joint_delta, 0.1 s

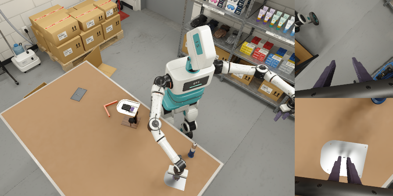R joints 73 33 -92 48 -93 72 55, 588 -331 18, -1 0 -100, 63 78 0, 18. L joints 100 56 -99 49 -86 93 -17, 535 541 238, 0 0 -100, 17 99 0, 58. Torso joints 384. Base. Camera 978 -709 1615, -57 23 -79, 37 93 0

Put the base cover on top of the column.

R500501500501500499500482 B500500500
